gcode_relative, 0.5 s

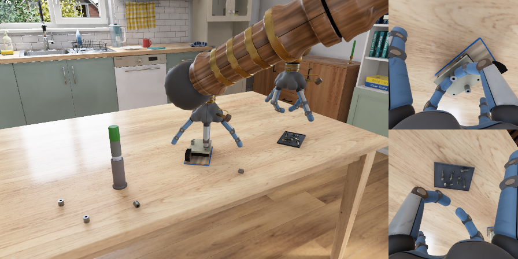R 570 -390 129, 0 0 -100, 38 92 0, 24, tips 0 -22 163, 144 0 159, 0 22 163, -144 0 160. L 714 -35 38, 0 0 -100, -65 76 0, 15, tips 0 17 163, 132 0 168, 0 -17 163, -132 0 168. Base. Camera 19 726 524, 66 -65 -38, -70 -71 0

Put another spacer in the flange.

T1 G91 G1 X0.0 Y0.0 Z0.0 A0.0 B0.0 C0.0 S23.4
T2 G91 G1 X0.0 Y0.0 Z0.0 A0.0 B0.0 C0.0 S24.7
T2 M100 (thumb) 0.0 3.6 0.1
T2 M100 (index) 12.6 0.1 -9.4
T2 M100 (middle) 0.0 -3.8 0.2
T2 M100 (ring) -12.8 0.0 -9.5
